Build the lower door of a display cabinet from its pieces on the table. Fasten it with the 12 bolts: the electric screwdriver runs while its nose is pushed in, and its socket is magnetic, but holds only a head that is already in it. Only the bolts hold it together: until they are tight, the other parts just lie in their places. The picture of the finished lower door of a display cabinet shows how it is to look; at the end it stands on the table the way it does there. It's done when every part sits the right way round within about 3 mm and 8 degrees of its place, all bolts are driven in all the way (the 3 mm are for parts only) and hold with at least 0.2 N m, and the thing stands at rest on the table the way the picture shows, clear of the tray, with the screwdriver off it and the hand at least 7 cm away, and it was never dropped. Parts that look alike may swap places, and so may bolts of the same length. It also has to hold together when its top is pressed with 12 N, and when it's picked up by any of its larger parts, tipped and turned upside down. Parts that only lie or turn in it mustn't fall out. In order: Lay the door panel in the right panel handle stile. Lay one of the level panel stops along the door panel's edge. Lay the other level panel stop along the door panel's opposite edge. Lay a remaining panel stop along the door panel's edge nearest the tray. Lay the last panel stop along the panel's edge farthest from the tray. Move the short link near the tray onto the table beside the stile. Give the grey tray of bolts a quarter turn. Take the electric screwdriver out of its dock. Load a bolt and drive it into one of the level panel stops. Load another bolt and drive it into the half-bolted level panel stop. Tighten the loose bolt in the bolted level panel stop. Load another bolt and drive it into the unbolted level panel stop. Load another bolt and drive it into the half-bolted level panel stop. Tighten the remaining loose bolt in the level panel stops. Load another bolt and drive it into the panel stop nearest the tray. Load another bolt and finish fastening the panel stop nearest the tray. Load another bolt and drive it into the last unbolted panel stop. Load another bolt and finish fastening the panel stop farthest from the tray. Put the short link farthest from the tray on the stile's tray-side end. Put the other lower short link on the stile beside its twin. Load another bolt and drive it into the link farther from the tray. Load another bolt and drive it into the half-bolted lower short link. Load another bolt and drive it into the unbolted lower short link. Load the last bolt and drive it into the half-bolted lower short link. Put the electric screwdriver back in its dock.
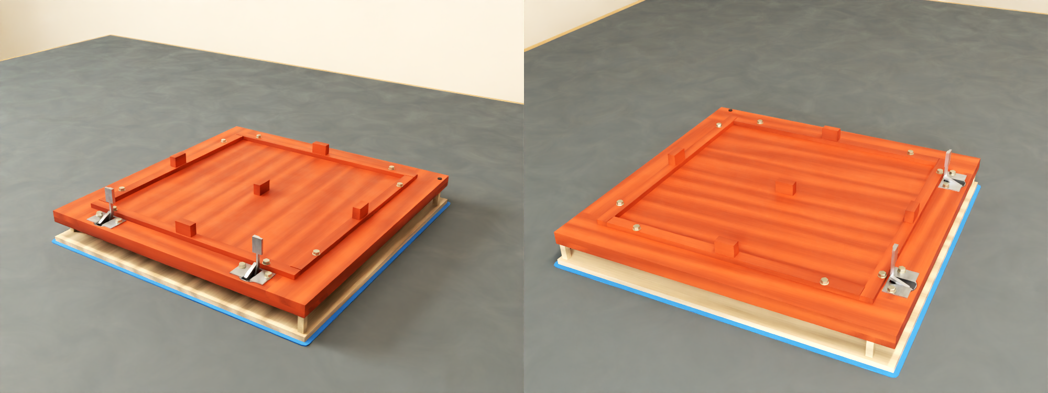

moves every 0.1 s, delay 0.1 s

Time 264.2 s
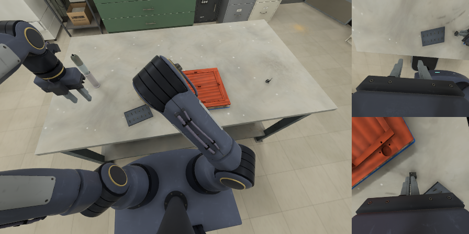C562 R483666355500600499464499407018e493556296 L414606320500600500599500516040e418532243

hold
hold
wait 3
R501495499
R501486499
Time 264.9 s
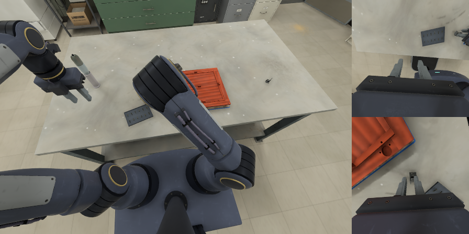C562 R483665355500600499464499407019e493556296 L414606320500600500599500516040e418532243

R501477499
R501471499
R501469499
R501468499
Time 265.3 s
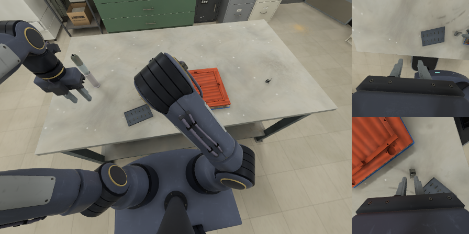C562 R483654354500600499464499407019e496551292 L414606320500600500599500516040e418532243

R501471499
R501477500
R501484500
hold
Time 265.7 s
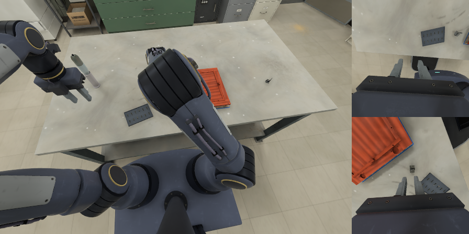C562 R483644354500600499464499407019e499547288 L414606320500600500599500516040e418532243

hold
hold
hold
R501499499
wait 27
R501495499 L503501500500502500505
R501485499500499501500 L507507503500507500500
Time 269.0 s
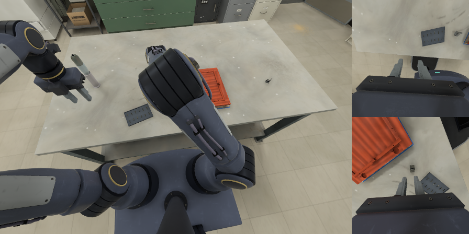C562 R483644354500600499464499407019e499547288 L414606320500600500599500516040e418532243

R506477499500496501500 L513513506500513500515
R516477497500488500500 L518519509500519500500
R525480495500480500500 L522523511501522500511
R531483494500475500500 L524525512501524500500
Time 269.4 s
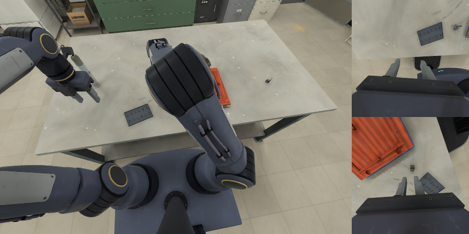C562 R488635354500600499476499403019e507541286 L419613323501600500600499494062e415533249

R534485493500473500500 L524525512500525500511
R534485493500473500500 L523525513500525500500
R534485493500473499500 L523525513501526500510
R534486493500473499500 L524525512501525500500
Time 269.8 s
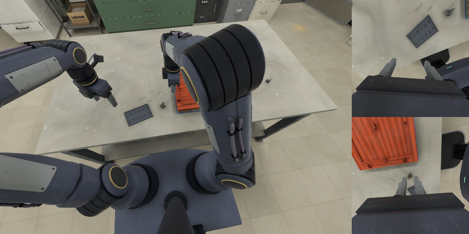C562 R502628351500600500516500401019e522533284 L429624329501600499590499457084e410537260

R534485493499472500500 L524525512501525500511
R535485494499472500500 L524526513500525500500
R534486494500473500500 L522525513500524500508
R534485494500473500500 L522524512501523500500
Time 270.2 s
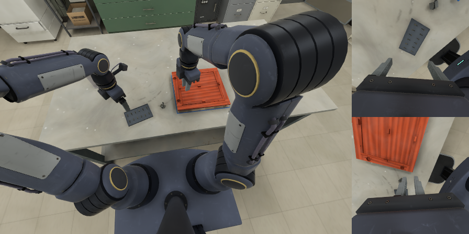C562 R519622349500600500559500420019e538529281 L440637335500600499564499423106e408542275

R534485493500473499500e531496491 L519519509501519500504
R534485493500473499500 L513513506501514500500
R533485493500473500500 L508508504500509500500
R534485494500473500500 L504503501500504500500
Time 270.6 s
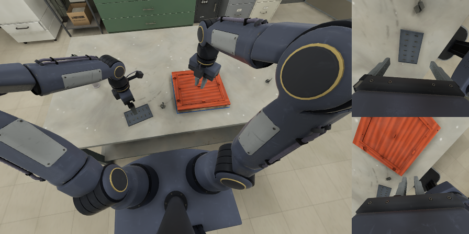C562 R531616346500600500584500446019e554528276 L446644338500600500546500411110e408546283

R535485494500472499500 L501500500
R534486493500472499500
R533486492499473500500
R532486493499475500500
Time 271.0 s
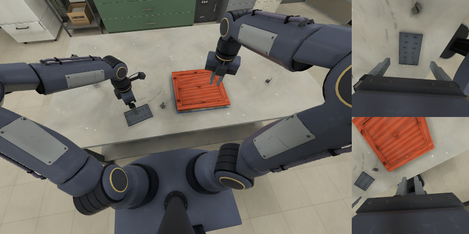C562 R548609344500600500599500490019e567529271 L447644339500600500544500410110e407547283

R527488495500478500500
R519492496500484499500
R512494497500490499500
R505497498500495500500
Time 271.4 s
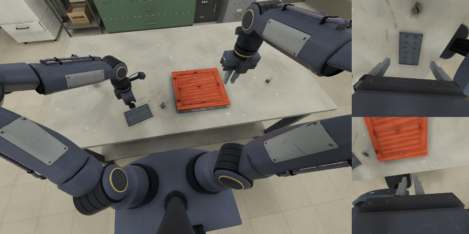C562 R557605343501600500599499515019e573531268 L446644339500600500544500410110e407547283

R502499499
hold
hold
hold
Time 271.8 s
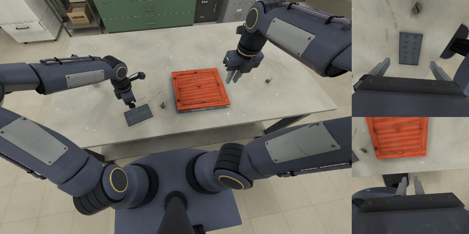C562 R557605343500600500599500516019e573531268 L446644339500600500544500410110e407547283

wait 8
L500506499e496505504
L500517499
L500530500
L500540500
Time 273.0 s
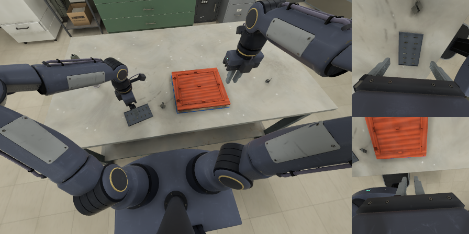C562 R557605343500600500599500516019e573531268 L446652339500600500544499410110e406550288

L500541500
L500536499501501499500
L500529499
L500521499
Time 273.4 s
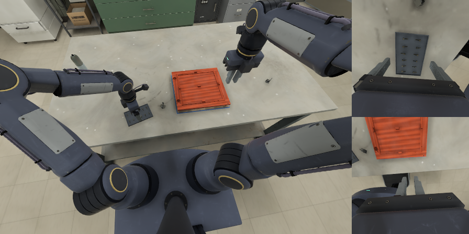C562 R557605343500600500599500516019e574531267 L446666339501600500544499410110e406557296

L500516499
L500513500
L500509499
hold
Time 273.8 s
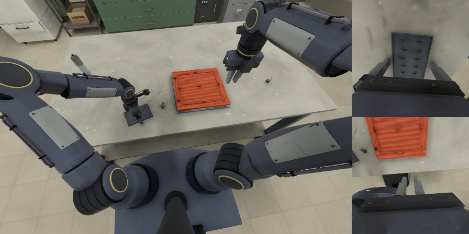C562 R557605343500600500599500516019e573531268 L446673339501600500544500410109e407560299

L500503499500500500460
L500503499500500500460
L500503499500500500460
hold
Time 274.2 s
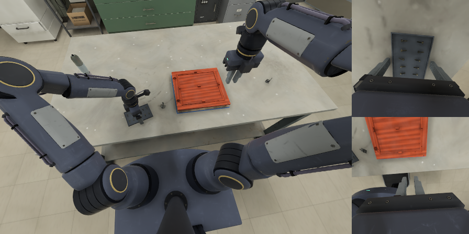C562 R557605343500600500599500516019e573531268 L446673340501600500544500410106e407560300

L500503499500500500460
L499503500500500500460
L499503500500500500490
L499503500500500500490
L499503500500500500490
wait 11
L499502500
L499493500
L499482500
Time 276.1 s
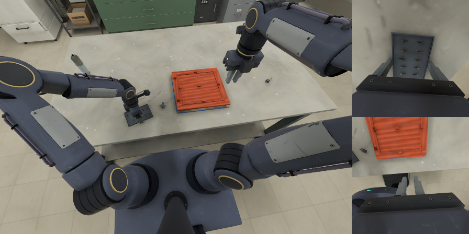C562 R557605343500600500599500516019e573531268 L446673339500600500544500410095e407559299

L500466501500499499500
L500455500500497500500e497482478
L500461501501494500500
L499474503501491500500
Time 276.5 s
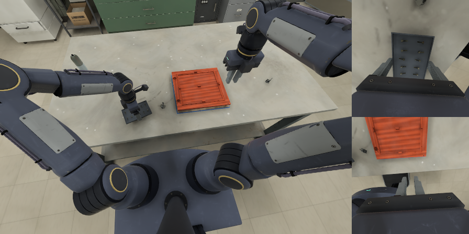C562 R557605342500600500599500516019e574531267 L446658340501600500548500412095e406553291

L498486505500487500500
L498492507500484500500
L498495507500483500500
L498496507500483500500
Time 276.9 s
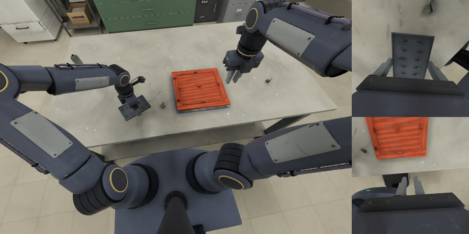C563 R557605342500600500599500516019e574531267 L445655342501600500564500423095e407551290

L498497506500483500500
L498497507501483500500
L497497507500482500500
L497497506500482500500
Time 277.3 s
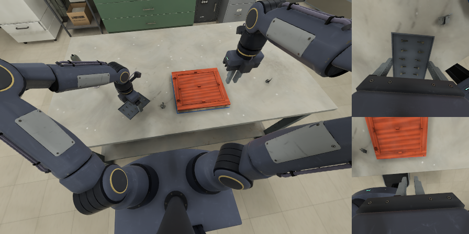C563 R557605342500600500599500516019e574531267 L444655345501600501582500443095e409551292

L497497507500483500500
L498496506500483500500
L498496506500483500500
L498497506501482501500
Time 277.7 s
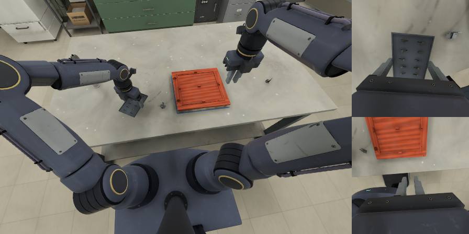C563 R557605342500600500599500516019e574531267 L443655348501600500594499467095e411551293

L497497507501482500500
L497497507500482500500
L497496506500483500500
L498496506500483500500
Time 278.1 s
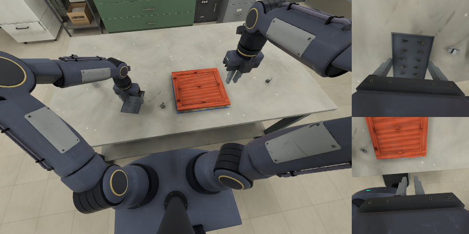C563 R557605342500600500599500516019e574531267 L442655352500600501600500494095e413551294

L497496507500483500500e501503504
L497497507500482500500
L497497507501482500500
L498498506501484500500
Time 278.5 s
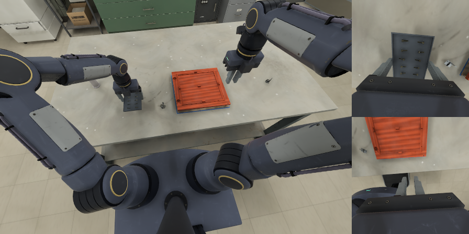C563 R557605342500600500599500516019e574531267 L441655355500600501598500521095e414552296

L499503505500486500500
L499508503500490500500
L499513501500494500500
L499516500500497500500
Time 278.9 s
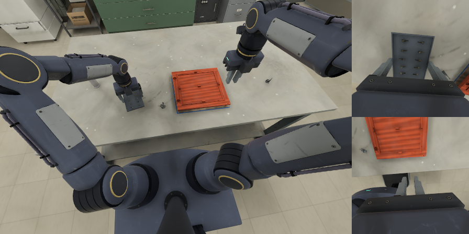C563 R557605342500600500599500516019e574531267 L440659357500600501592500539095e416554299

L500520500
L500522499
L501517499
L500512498
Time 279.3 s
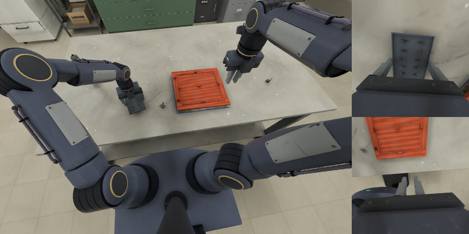C563 R557605342500600500599500516019e574531267 L440670357500600501591500540095e416558304

L500506499
L500503499
L500501499
L500501499
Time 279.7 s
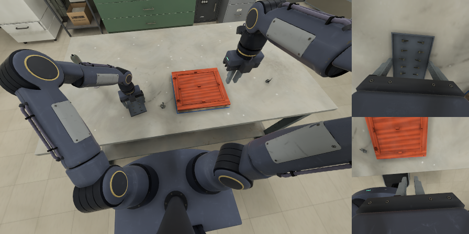C563 R557605342500600500599500516019e574531267 L440673357500600501591500540095e416560305

L500500499
hold
hold
hold
hold
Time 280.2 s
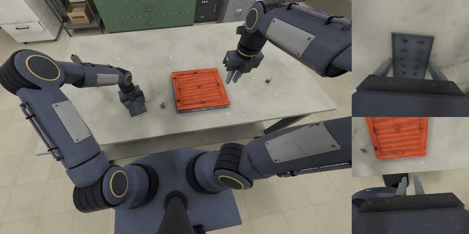C562 R557605342500600500599500516019e574531267 L440673358500600501591500540095e416560306

L500503499500499500514
L500503499500499500512
hold
hold
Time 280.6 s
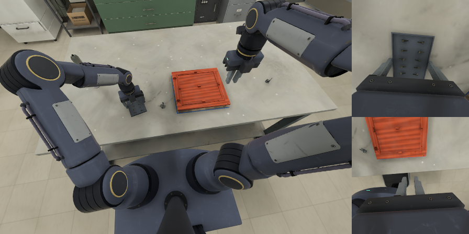C562 R557605343500600500599500516019e573531268 L440673358500600501591500541106e416560306

hold
L499503498
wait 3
L500497498
L500489498
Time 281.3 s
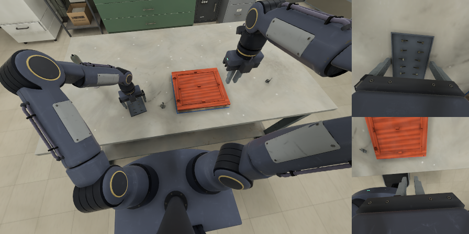C562 R557605343500600500599500516019e573531268 L440673358500600501591500541107e416560306

L500479499
L500473500
L500473500
L500474499e497491488
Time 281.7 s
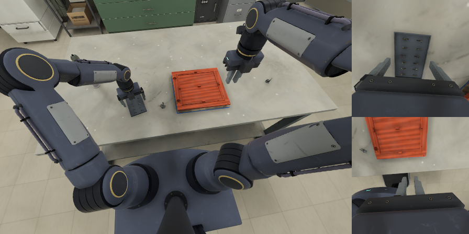C562 R557605342500600500599500516019e574531267 L440664358500600501591500541107e416555301

L500477499
L499482499
L500490499
hold
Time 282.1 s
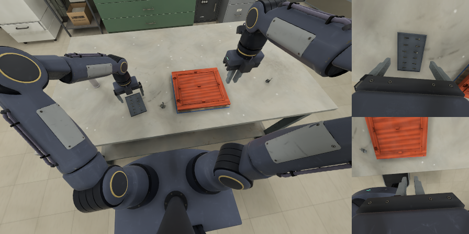C562 R557605342500600500599500516019e574531267 L440655358500600501591500541107e416552297

hold
hold
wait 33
R500499500500500500504 L500498499
R503499507500502500500 L500490499
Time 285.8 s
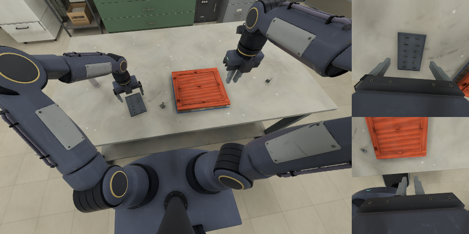C562 R557605343500600500599500516019e573531268 L440655358500600501591500541107e416552297

R507499516500504500511 L499480498
R511500527500506500500 L494473491500502500500
R514500535501508500518 L488469483500504500500
R515500540501508499500e462501541 L483468476500505500500
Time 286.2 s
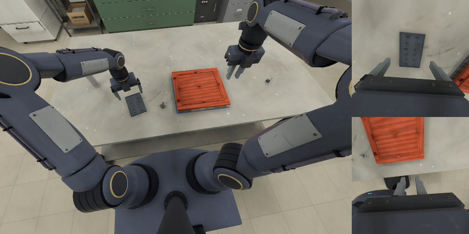C563 R561605352500600500600500509036e562529277 L438646355500600501592500539107e414547289

R517500543501509499508 L480466471500505500500
R517500543501509500500 L479467469500505500500
R518500542501509500508 L480468469499506500500
R518500543501509500500 L480466469499506500500
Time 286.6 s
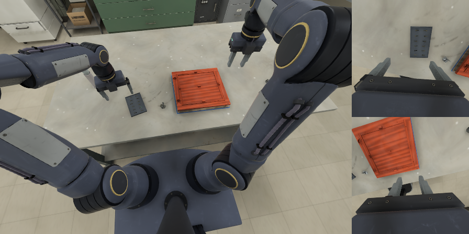C562 R569605371501600500600499495052e551535298 L430632343500600501595500532107e412538271

R518500542500509500506 L480466470499506500500
R517499540500509500500 L479466469499506500500
R515499536501508500503 L480468470499506500500
R511500526501506500500 L481469471500505500500
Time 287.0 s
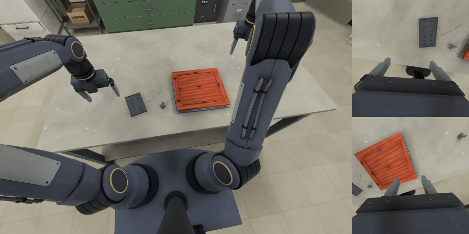C563 R576605389501600499598499482062e551547317 L421618330500600501597500523107e415533253

R508500517501504500500 L482472474500505500500
R503499509 L486478480499504500500
L490485486499502500500
L495492492
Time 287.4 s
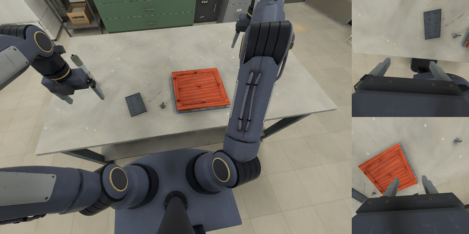C563 R579606396501600500597499478062e553552322 L414606320500600500599500516107e418532243

hold
hold
hold
hold
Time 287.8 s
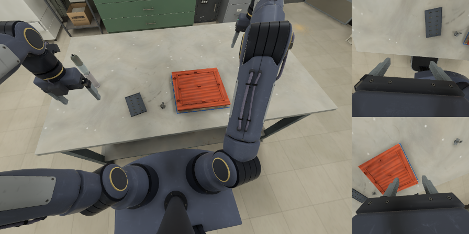C563 R579606396501600500597499478062e553552322 L413606319500600500599500516107e418532243

hold
B500503503
B502513514
B504527530
